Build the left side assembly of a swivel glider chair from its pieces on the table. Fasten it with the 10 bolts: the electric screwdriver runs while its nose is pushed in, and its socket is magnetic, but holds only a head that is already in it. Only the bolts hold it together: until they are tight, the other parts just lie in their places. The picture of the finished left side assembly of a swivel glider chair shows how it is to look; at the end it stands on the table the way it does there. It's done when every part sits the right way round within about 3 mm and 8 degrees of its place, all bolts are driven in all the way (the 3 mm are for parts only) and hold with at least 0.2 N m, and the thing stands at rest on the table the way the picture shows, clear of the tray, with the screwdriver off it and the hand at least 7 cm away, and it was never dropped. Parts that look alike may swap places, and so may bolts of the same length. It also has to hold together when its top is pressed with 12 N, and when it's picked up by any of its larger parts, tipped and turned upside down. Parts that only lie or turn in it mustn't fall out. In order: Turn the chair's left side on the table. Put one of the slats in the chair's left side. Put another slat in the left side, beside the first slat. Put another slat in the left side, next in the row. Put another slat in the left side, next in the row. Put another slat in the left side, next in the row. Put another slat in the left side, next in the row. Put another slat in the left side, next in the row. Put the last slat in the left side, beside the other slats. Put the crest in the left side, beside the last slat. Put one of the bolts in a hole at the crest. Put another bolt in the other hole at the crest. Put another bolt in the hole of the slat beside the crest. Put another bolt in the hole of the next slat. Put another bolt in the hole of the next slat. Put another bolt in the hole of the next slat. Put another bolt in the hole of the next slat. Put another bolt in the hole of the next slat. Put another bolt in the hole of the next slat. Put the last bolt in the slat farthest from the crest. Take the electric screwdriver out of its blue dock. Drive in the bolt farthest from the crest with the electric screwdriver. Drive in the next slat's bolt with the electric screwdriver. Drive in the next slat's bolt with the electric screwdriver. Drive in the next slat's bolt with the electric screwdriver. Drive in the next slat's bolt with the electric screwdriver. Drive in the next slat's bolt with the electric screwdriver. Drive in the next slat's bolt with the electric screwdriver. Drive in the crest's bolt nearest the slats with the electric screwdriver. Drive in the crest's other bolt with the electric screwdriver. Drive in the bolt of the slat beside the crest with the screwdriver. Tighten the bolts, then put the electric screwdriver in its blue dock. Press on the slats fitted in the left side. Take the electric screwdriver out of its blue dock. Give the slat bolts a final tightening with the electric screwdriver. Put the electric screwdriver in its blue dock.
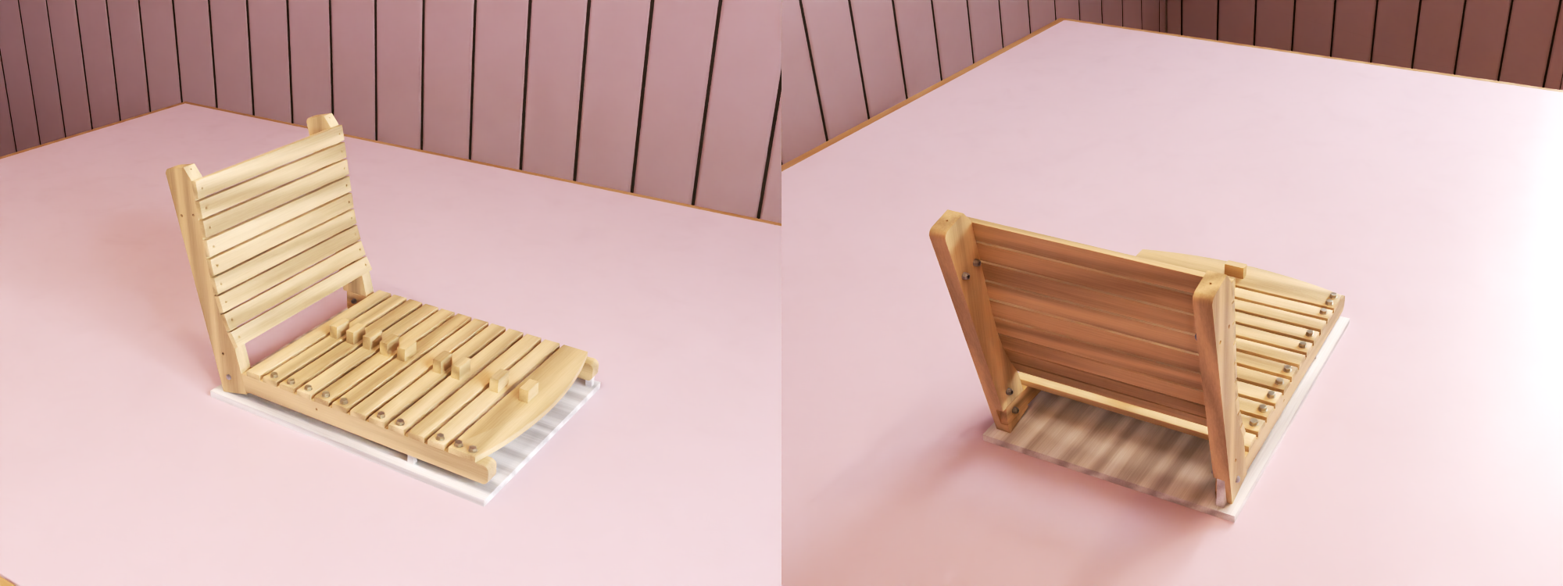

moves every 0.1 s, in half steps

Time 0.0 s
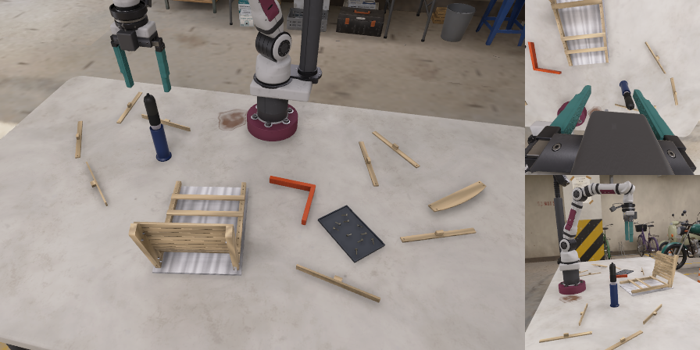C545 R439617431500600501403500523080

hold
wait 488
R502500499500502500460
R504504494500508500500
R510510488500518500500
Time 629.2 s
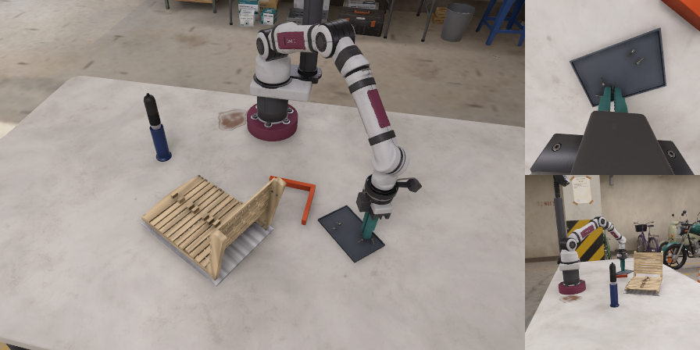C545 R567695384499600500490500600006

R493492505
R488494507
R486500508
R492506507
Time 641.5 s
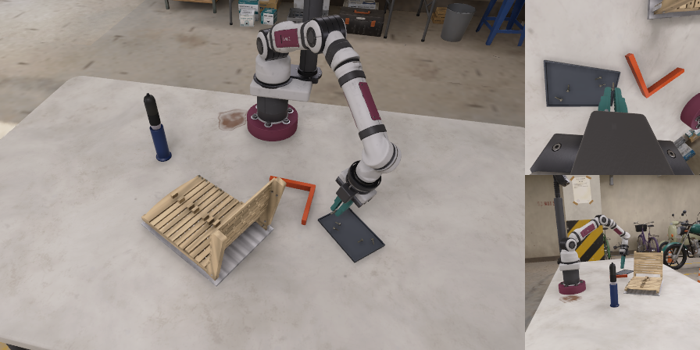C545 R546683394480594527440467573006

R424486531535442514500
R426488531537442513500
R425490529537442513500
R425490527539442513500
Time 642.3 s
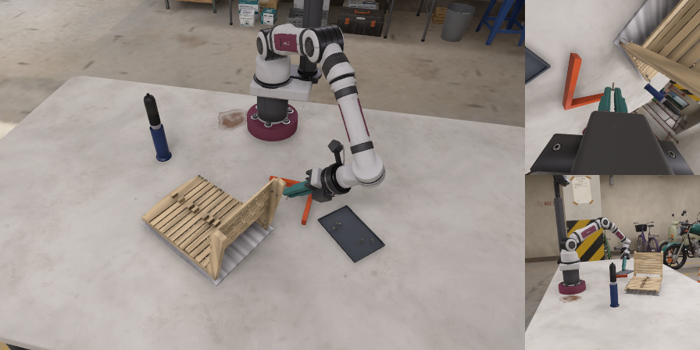C545 R517678405439568540422439484006

R429486517547446516500
R430484512547448516500
R431486509550448517500
R433488509550448517500
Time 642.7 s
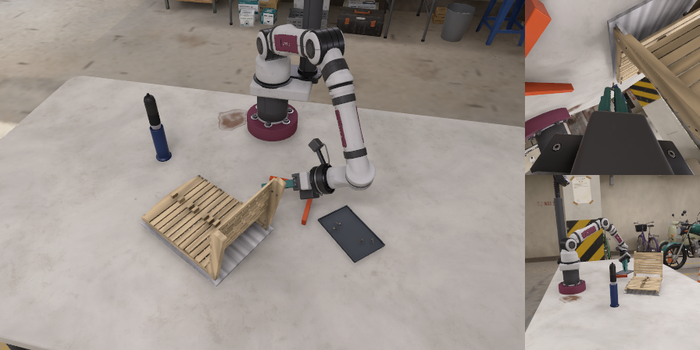C545 R502675407419548533443445439006

R436488507550448517500
R438490507550450517500
R439492504551452517500
R443496503554452518500
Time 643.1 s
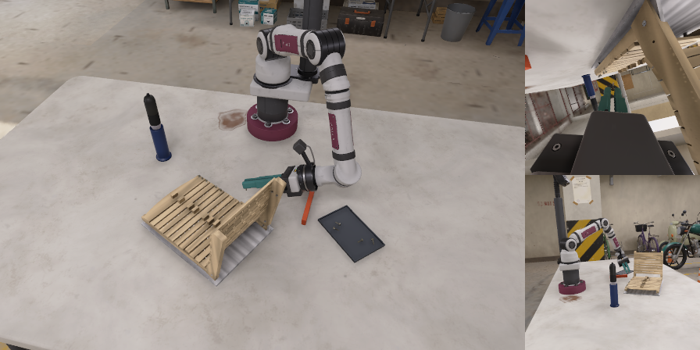C545 R490673408406529517474468409006

R449506500551452517500
R456518502548456514500
R466528500540466510500
R478534500529476508500
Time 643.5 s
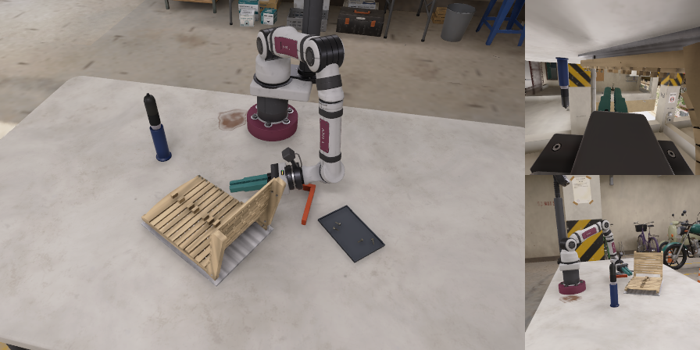C545 R481678408402518498502498400006

R487530501515486505500
R494522500
R497512499
hold
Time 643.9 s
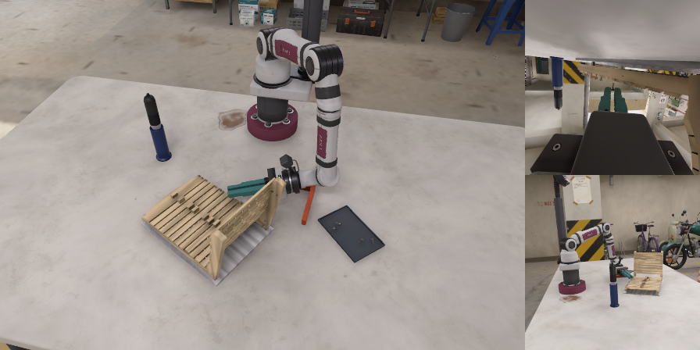C545 R480681408402517494506502400006

hold
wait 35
R500502500
R503504501
R503506501
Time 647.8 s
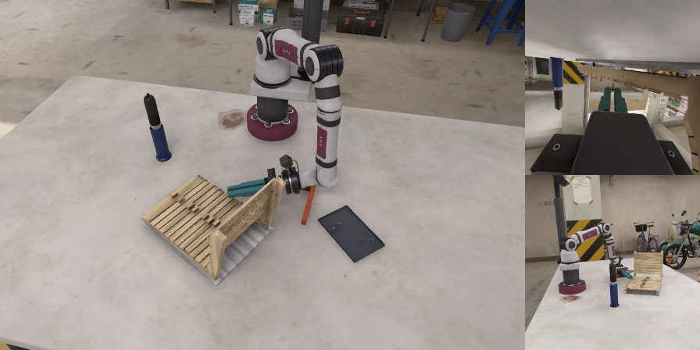C545 R480682408402517494506502400006

R500506500
R500506500
R500506500
hold
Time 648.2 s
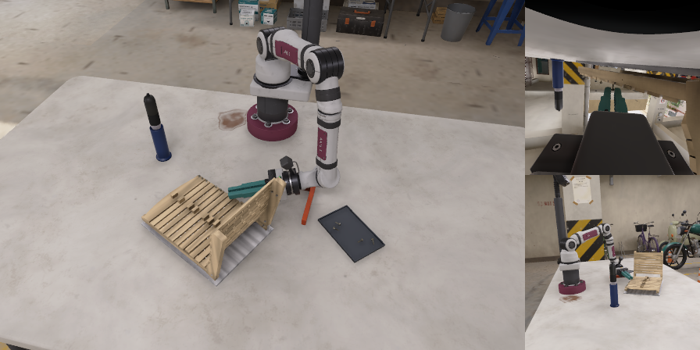C545 R481683409402517494506502400006

R499502498
hold
hold
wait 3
R500502500
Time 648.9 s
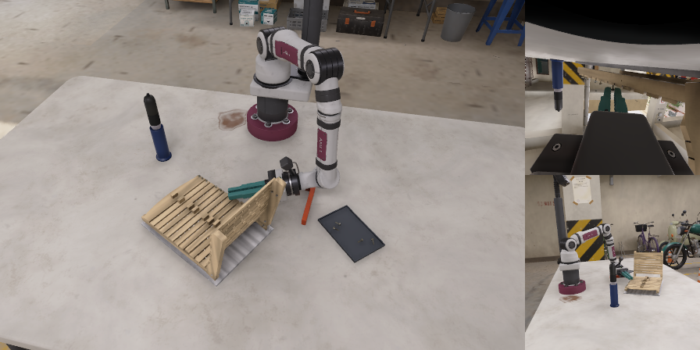C545 R480683408402517494506502400006

R500504500
R500506500
R500506500
hold
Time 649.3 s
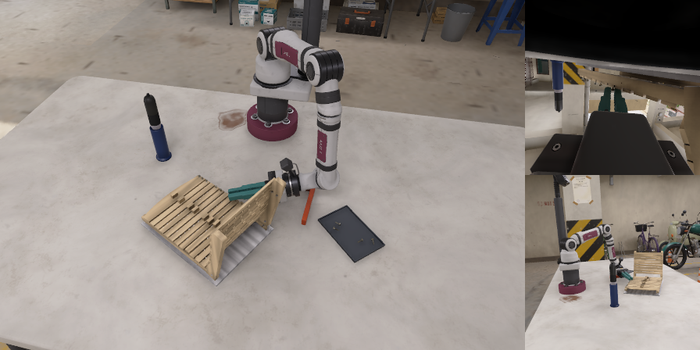C545 R481684408402517494506502400006

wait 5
R499502498499500498506
hold
hold
R500502500
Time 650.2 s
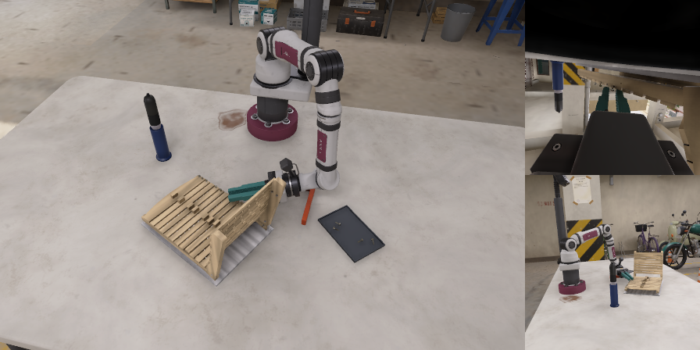C545 R480684408402518495506502400012

hold
hold
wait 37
R500494500
R502486499
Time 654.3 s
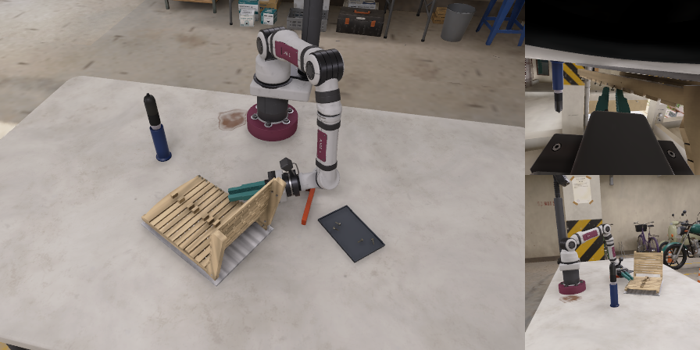C545 R481684408402518494506502400012

R508476499492508497500
R515466501481518495500
R530466499468528489500
R544474498458536486503
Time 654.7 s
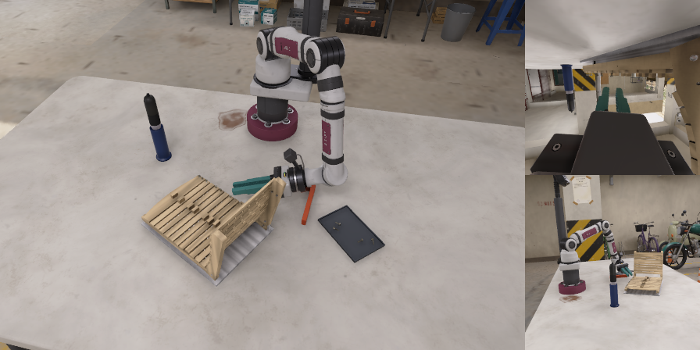C545 R485678408403524505492485401012

R557486493452544482500
R563496491450546481500
R567504489450546481495
R568510487452548480500
